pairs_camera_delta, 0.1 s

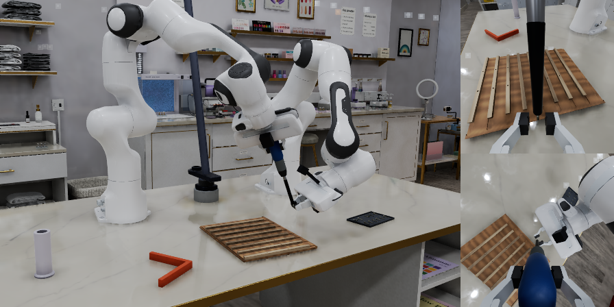R 135 -18 1425, 38 74 56, 91 -22 -34, 35. L 209 162 1479, -87 48 -12, -23 -17 96, 20. Camera 509, 1 -98 -17

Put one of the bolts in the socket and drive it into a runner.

R: position x=-1 y=-1 z=-1 rotation rx=+0.0 ry=+0.0 rz=-0.1 grip=-34 | L: position x=+1 y=+0 z=+0
